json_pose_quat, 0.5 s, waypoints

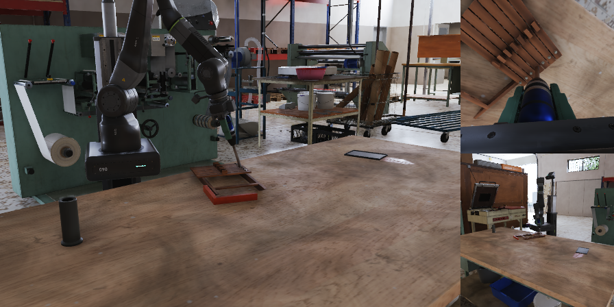R 282 358 149, 0 28 -96, -81 56 16, 36. Base. Camera 1676 -71 420, -93 29 -23, 30 95 -1
{"arm": {"position": [0.282, 0.358, 0.149], "rotation": [0.067, -0.450, 0.881, 0.128], "gripper": 0.036}, "base": [0.000, 0.000, 0.000]}

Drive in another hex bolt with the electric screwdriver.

{"arm": {"position": [0.285, 0.350, 0.165], "rotation": [0.077, -0.447, 0.878, 0.152], "gripper": 0.026}}
